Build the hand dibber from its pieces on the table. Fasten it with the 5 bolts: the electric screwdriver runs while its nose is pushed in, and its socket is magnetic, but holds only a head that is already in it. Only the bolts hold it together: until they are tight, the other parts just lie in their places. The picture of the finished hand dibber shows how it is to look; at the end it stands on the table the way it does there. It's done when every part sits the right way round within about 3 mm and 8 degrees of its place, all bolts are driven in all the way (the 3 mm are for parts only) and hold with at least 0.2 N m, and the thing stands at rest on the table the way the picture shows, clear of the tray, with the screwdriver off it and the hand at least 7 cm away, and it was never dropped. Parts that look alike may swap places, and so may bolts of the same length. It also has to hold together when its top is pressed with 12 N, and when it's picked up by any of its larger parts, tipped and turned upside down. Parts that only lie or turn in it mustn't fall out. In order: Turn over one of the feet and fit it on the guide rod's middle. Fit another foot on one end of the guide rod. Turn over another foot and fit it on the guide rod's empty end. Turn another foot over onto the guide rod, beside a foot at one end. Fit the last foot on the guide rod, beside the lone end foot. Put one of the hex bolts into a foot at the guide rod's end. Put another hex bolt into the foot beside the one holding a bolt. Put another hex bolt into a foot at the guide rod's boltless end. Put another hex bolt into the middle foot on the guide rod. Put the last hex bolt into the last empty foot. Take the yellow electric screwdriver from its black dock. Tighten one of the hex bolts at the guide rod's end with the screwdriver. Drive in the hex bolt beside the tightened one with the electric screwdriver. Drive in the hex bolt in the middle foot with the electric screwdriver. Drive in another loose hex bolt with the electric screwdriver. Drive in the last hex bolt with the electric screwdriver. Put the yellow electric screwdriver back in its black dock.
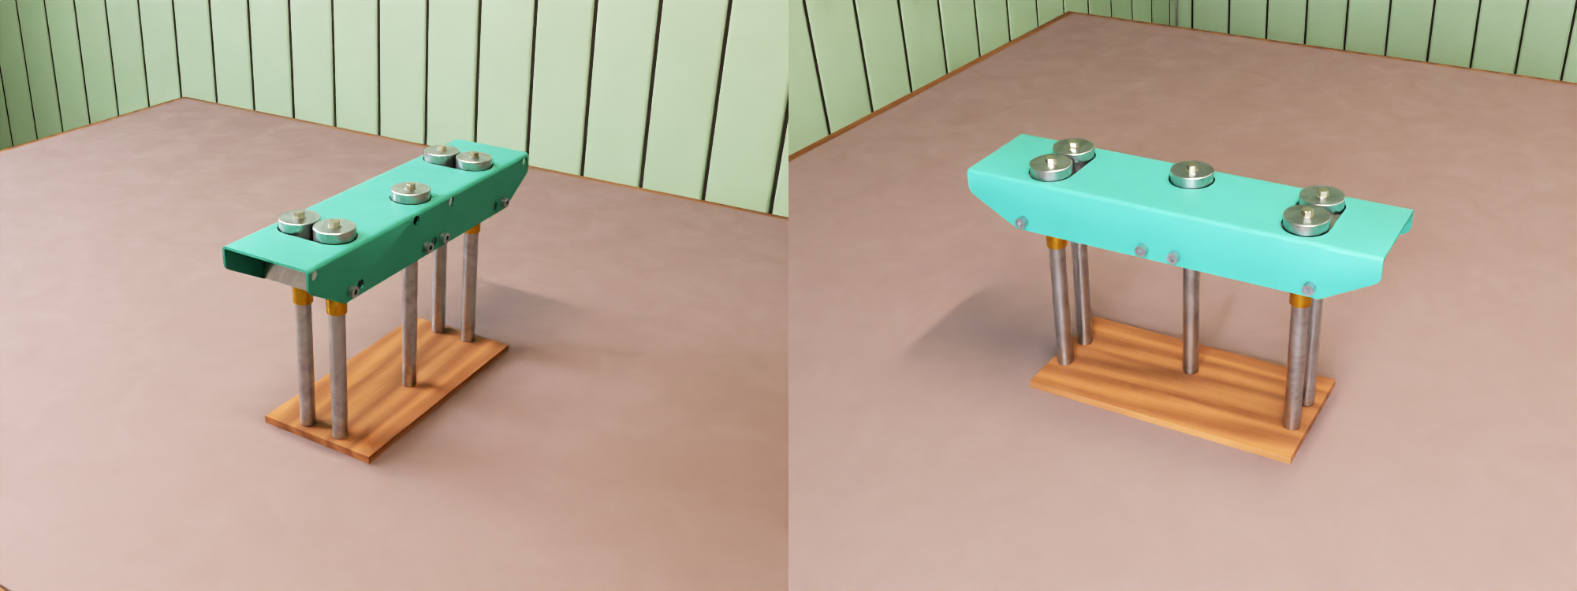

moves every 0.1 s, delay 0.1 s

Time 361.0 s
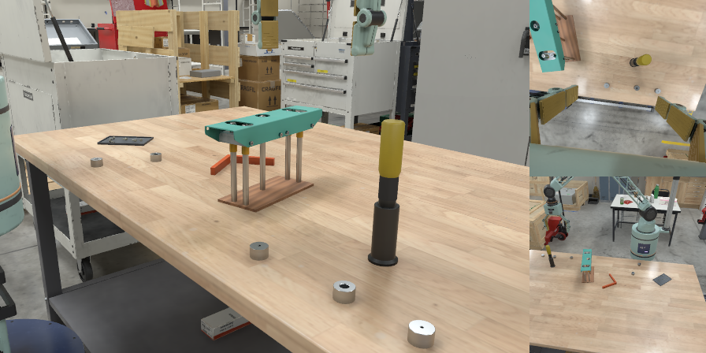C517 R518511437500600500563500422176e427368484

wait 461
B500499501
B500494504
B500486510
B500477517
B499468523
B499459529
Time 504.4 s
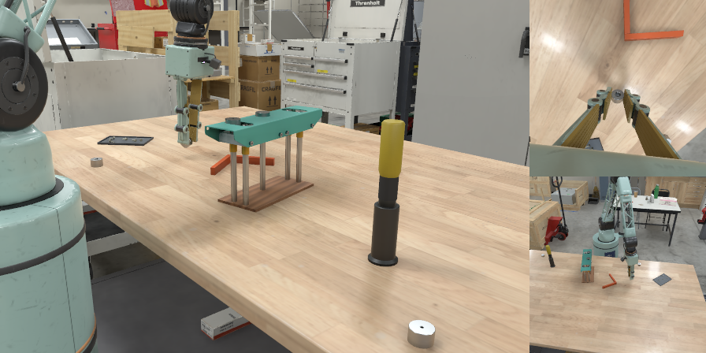C517 R451577600490599504456499410030e431392540

R515506507509499517500
R516507508509499518500
R516508509509499519500
R515508508509499519500
R514508507508499517500
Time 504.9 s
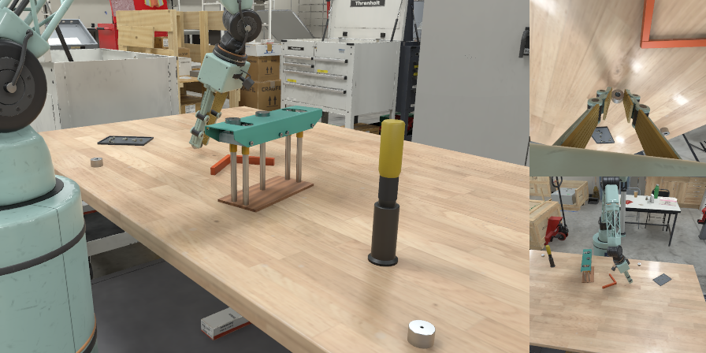C517 R459580604461591517458499409030e453401540

R512507506507499515500
R508506505506500511500
R505505503504500508500
R503503502503500505500
R502502501501500503500
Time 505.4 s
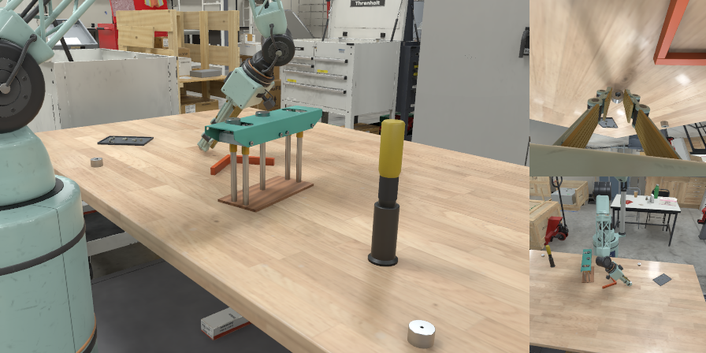C517 R464583607444579525460500408030e472414542

R501502500501500502500
hold
R500501501501500501500
R500500501500500501500
hold
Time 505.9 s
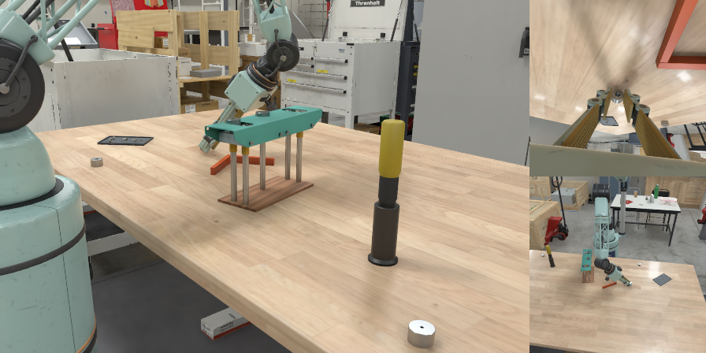C517 R465584607441577526460500408030e475416542

R500500500
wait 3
R500500500
R500501500
R500502500
hold
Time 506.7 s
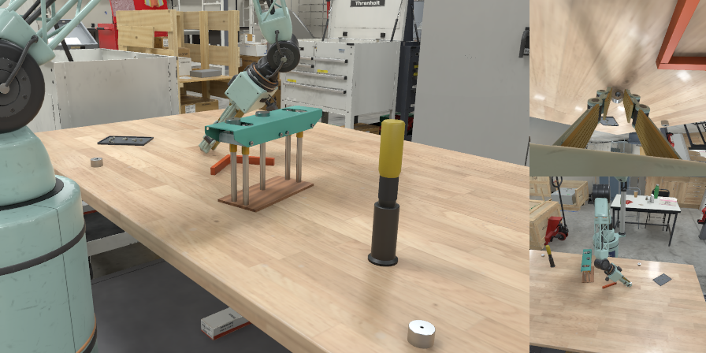C517 R465584607441576526460500408030e475417543

R500501500
R500502500
R500502500
R500502499
R500502499
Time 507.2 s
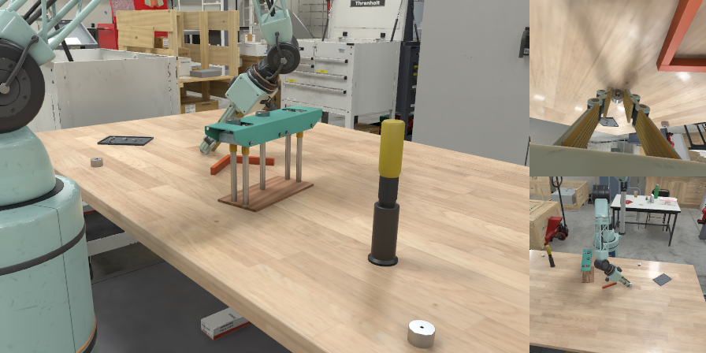C517 R465585607441576526460500408030e476417543

R500500500
hold
hold
hold
hold
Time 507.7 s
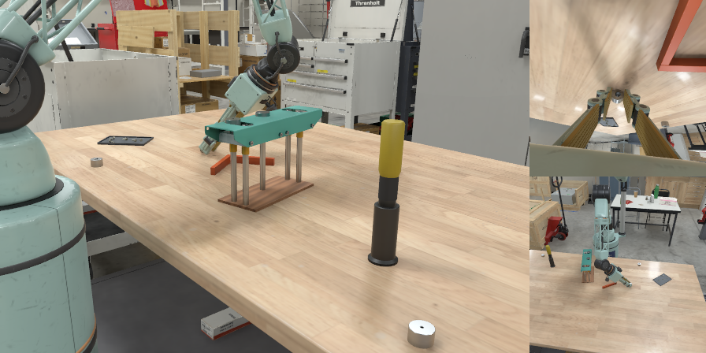C517 R465585607441576526460500408030e476417543

hold
hold
R500500500500500500515
R500500500500500500514
hold
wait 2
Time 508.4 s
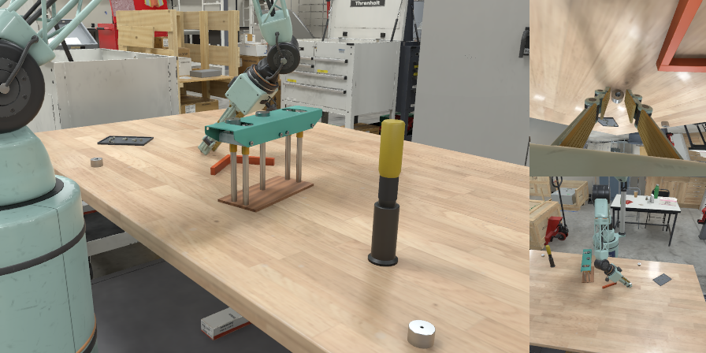C517 R465585607441576526460500408045e476417543

hold
hold
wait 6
R499499500499500498500
R498498501498500494500
R495496501496500489500
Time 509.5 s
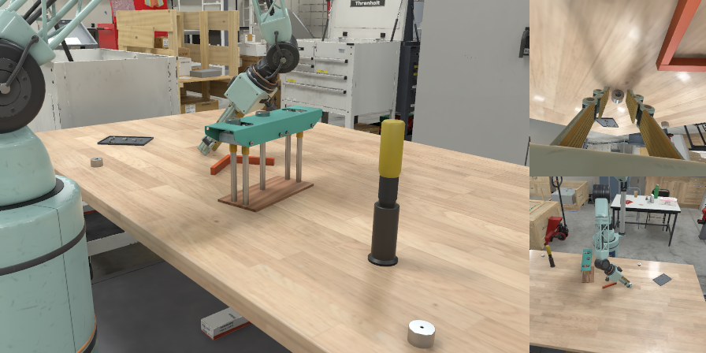C517 R465585607442578525460500408044e475417543

R494496501494500485500
R493496502492500483500
R493497504492500481500
R492498504492500481500
R492498503491500480500
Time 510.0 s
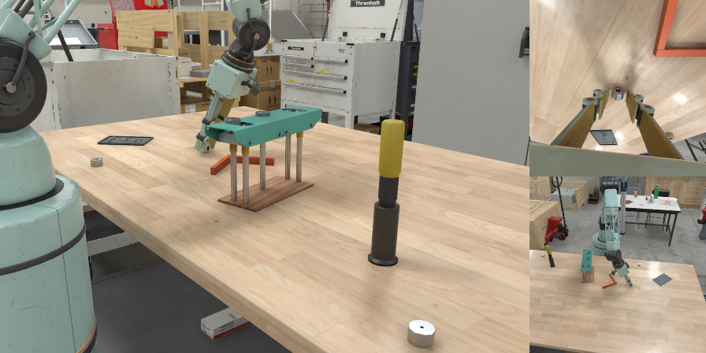C517 R461583608465592516460500409044e458406544

R494499503491499480500
R493499503492499481500
R494500503492500482500
R494500503492500482500
R495500503493500482500
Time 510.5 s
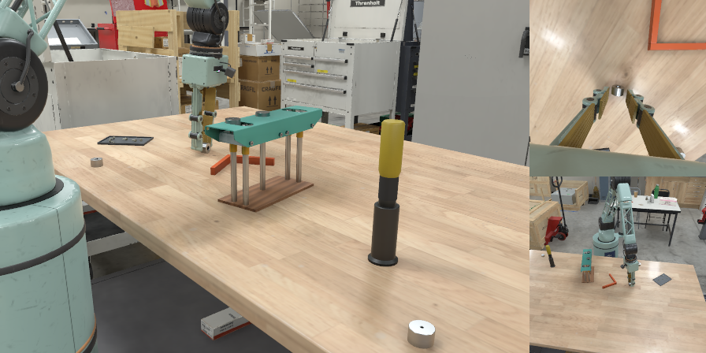C517 R458583610495600502460499408044e437400548

R495501503493500482500
R495502502492500482500
R494502502492500481500
R496501502493500483500
R497501502495500487500
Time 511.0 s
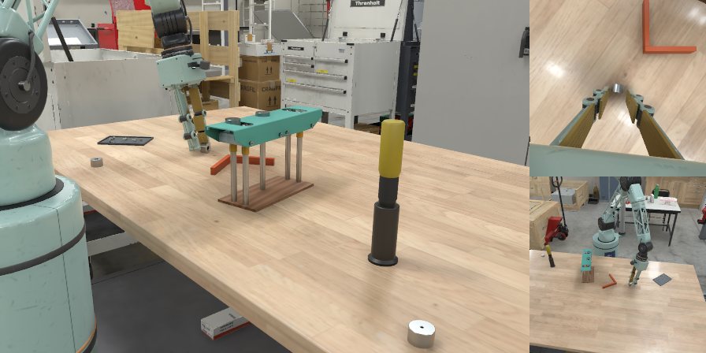C517 R455583611524596489460499409044e421402557

R499502501496500491500
R499501501498499494500
R499501501499499496500
hold
hold
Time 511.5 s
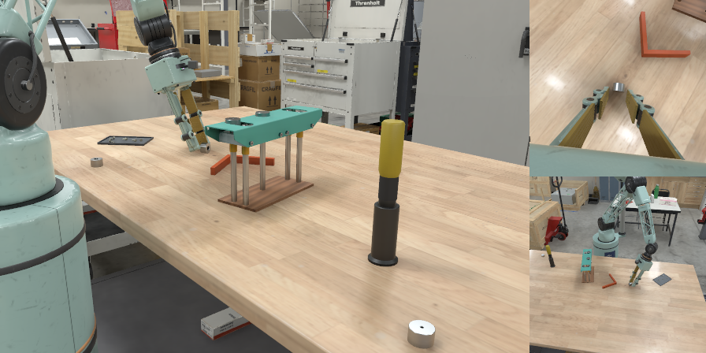C517 R455584612535592484460500408044e413406563

hold
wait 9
R500501500
R499503500
R499503500
R500502501
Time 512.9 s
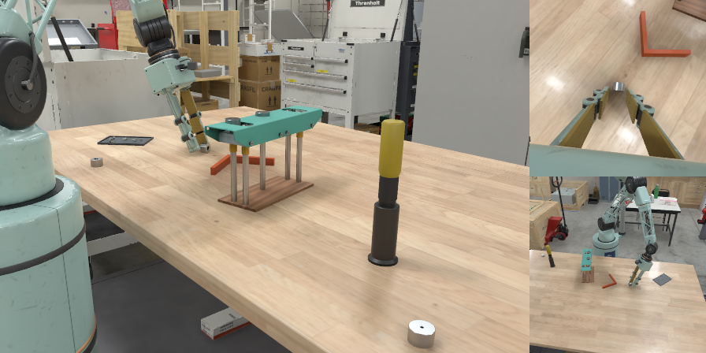C517 R454585612536592484460500408044e413406563

R500502500
R500502500
R500502500
hold
R500500500
hold
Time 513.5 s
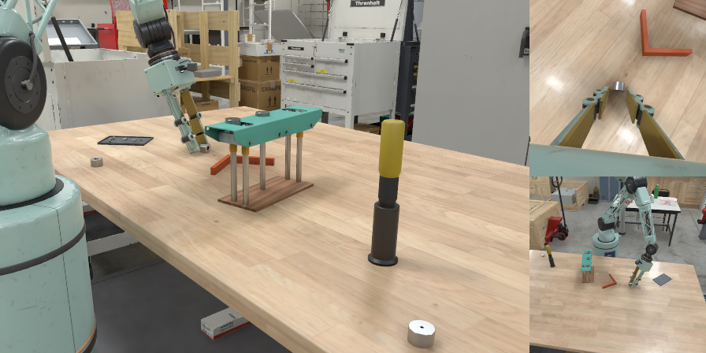C517 R454585612536592484460500408044e413407564

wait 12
R500500500500500500460
R500500500500500500460
R500500500500500500460
R500500500500500500464
hold
hold
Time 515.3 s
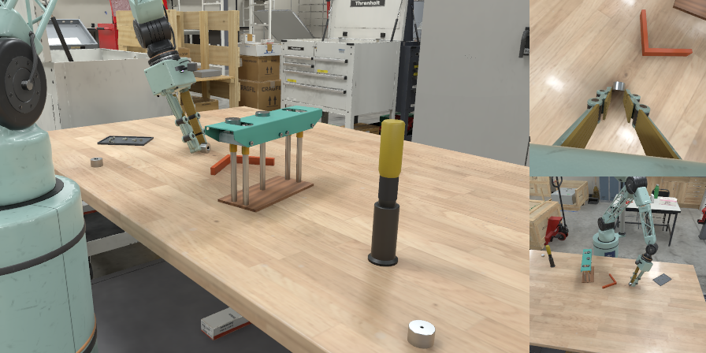C517 R454585612536592484460500408030e413407564

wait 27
R500499500
R500492500
R500482499
R501473498500500501500
R504469496500501503500
